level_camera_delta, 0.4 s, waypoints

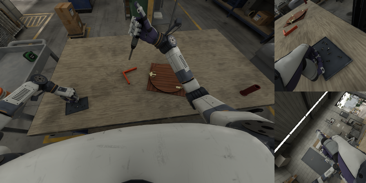R -28 188 415, -69 -36 -62, -56 -26 78, 0, tips 66 95 79, 21 39 72, 5 34 66, -11 33 65, -29 43 72. L -451 613 262, 5 97 -22, -99 2 -13, 0, tips 18 -40 106, 19 -53 108, 7 -44 74, -10 -40 66, -21 -39 60. Base. Camera 612, 0 87 50, 100 0 0

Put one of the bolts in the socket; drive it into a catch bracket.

R500499500500500500500t498501500i500501496m500503495r500502496l500500498 L500489500t500498498i500503498m500500494r500500496l501500497 B500500500
